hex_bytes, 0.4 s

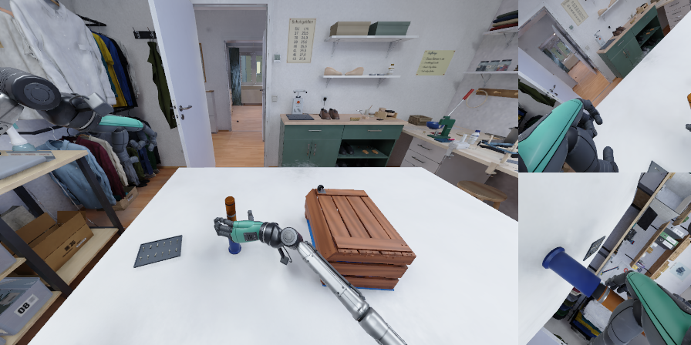R -85 442 443, -43 14 89, -89 12 -45, 96, tips 15 -12 123, 21 106 124, 4 106 125, -12 107 121, -27 101 104. L -307 192 423, 5 98 17, -25 18 -95, 25, tips 16 -19 107, 16 -75 108, 7 -44 74, -10 -40 66, -21 -39 60. Base. Head 0 23. Camera 1331, 0 49 87, 100 0 0

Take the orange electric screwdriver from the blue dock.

7FA7FB930800800800000800800800800800800800800800800800800800800800800800800800800800BE2800800800800800800800800800800800800800800800800800800800800
